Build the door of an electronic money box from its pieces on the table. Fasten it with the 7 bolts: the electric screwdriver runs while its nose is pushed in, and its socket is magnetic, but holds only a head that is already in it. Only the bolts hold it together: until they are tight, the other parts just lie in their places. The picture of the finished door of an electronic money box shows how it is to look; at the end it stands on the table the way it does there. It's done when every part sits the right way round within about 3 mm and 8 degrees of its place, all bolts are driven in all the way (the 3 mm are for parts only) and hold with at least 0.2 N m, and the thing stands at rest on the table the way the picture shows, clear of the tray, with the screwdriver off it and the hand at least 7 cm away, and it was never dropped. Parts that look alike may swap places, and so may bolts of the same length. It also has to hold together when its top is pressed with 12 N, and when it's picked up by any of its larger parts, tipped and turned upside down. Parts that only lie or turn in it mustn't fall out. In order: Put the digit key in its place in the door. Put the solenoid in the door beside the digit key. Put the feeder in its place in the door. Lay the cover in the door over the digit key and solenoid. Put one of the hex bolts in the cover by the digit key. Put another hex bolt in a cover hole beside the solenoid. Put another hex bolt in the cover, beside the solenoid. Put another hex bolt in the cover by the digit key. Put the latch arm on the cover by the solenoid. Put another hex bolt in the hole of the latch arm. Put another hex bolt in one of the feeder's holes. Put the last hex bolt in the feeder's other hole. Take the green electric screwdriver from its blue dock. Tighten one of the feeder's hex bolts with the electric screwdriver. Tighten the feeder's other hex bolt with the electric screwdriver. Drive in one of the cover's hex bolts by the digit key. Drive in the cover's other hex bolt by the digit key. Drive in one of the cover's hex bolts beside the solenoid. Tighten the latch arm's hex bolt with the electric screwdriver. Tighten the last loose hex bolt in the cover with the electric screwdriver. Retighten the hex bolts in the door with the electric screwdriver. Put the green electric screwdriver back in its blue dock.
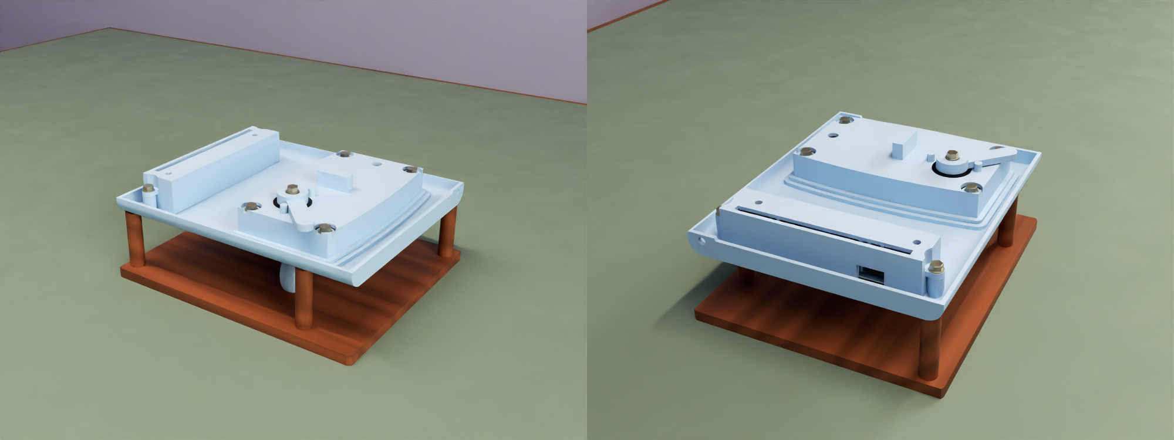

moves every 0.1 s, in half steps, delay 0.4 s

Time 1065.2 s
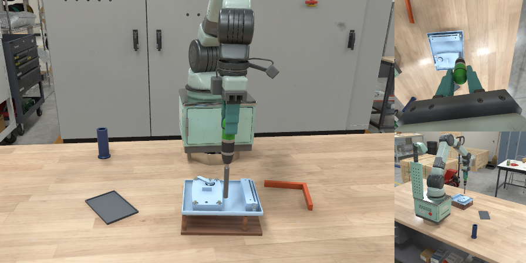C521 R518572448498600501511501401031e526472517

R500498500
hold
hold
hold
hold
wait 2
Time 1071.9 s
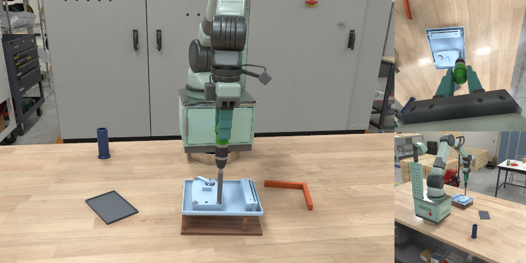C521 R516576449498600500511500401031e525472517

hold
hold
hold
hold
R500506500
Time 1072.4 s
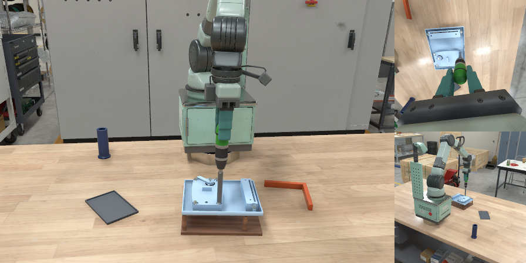C521 R516576449498600500511500401031e525473516

R500504500
hold
hold
R502506502
hold
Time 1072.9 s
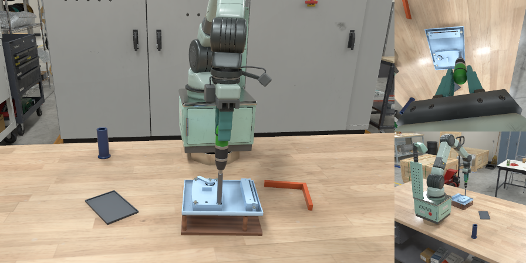C521 R516577449498600500511500401031e525473516

hold
hold
R500504500
hold
hold
hold
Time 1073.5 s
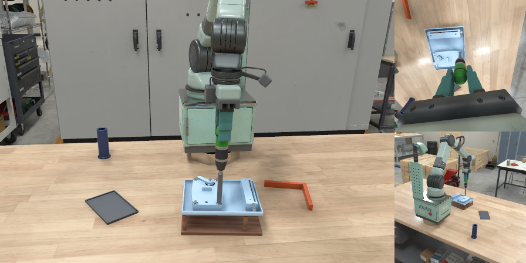C521 R516577449498600500511500401031e526473516

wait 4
R500506502
hold
R500508502
hold
hold
R502508500
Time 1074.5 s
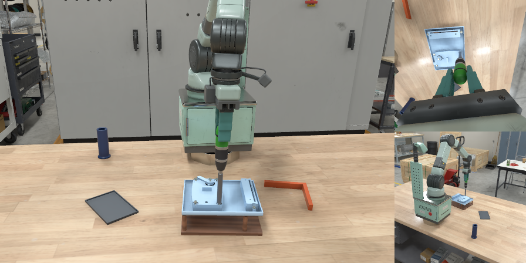C521 R516577449498600500511500401031e525473516

hold
hold
R500508502
hold
hold
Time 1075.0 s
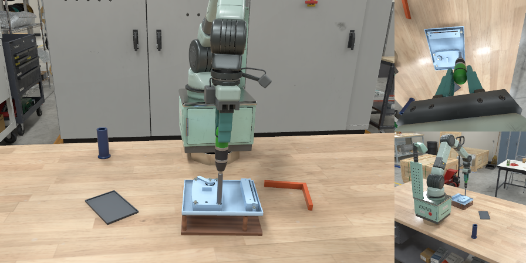C521 R516578449498600500511501401031e525473516

hold
R500508502
hold
hold
R502508500
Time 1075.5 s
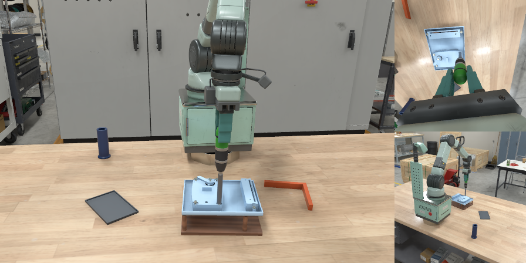C521 R516578449498600500511501401031e526473516

hold
R500508502
R500508502
hold
hold
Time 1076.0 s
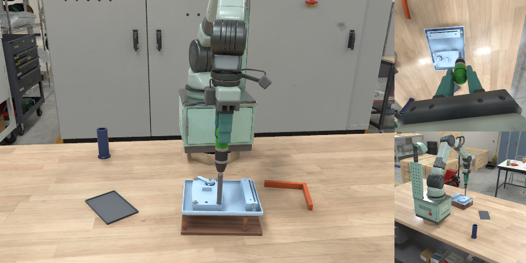C521 R516578449498600500511501401031e526473515

R500508502
R500510502
hold
hold
hold
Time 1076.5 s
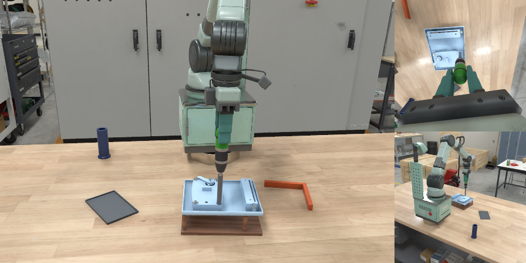C521 R516578449498600500511501401031e526473515

hold
hold
hold
R500510502
hold
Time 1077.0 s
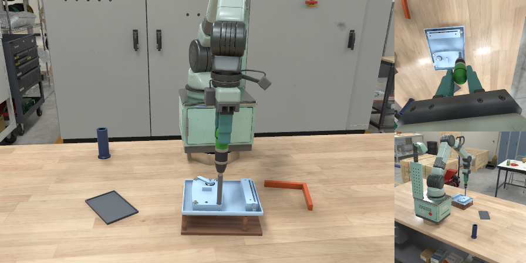C521 R516579449498600500511500401031e526473515

hold
hold
hold
hold
hold
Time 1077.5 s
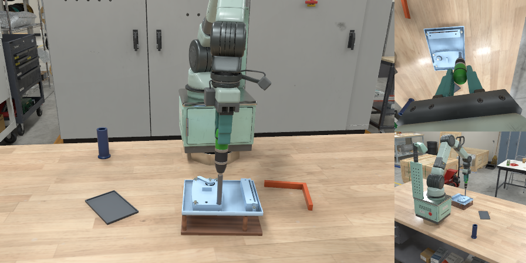C521 R516579449498600500512500401031e525473515

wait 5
R502508500
R502478500
R502432500
R500424500
R500454500
hold
hold
hold
hold
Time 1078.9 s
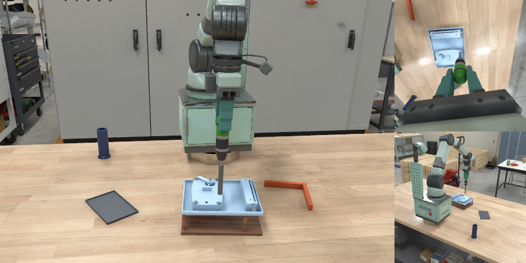C521 R516569449498600500511500401031e525470520

hold
hold
hold
hold
hold
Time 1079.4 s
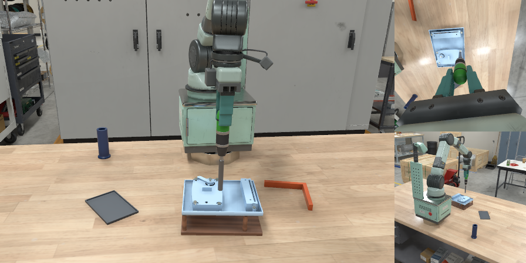C521 R517568449498600500511501401031e525470520

hold
hold
hold
hold
hold
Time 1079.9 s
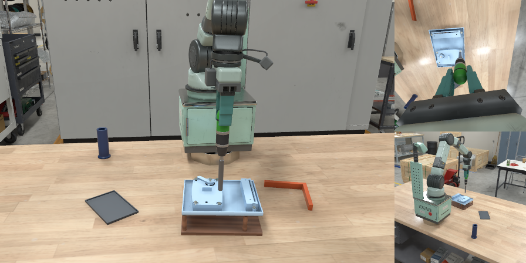C521 R517568449498600500511501401031e525470520

hold
hold
hold
hold
hold
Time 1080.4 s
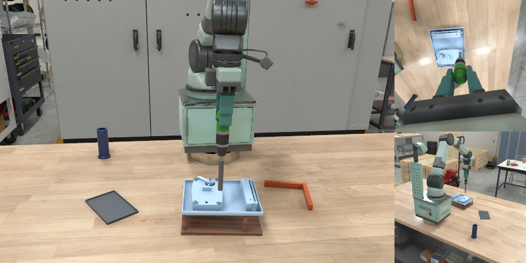C521 R517568449498600500511501401031e525470520

hold
hold
R498498500
R492500499
R486504500
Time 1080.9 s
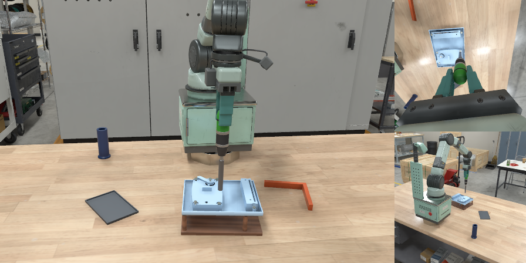C521 R517568449498600500511501401031e525470520

R476506501
R466508500
R452512499
R446516500
R446516500
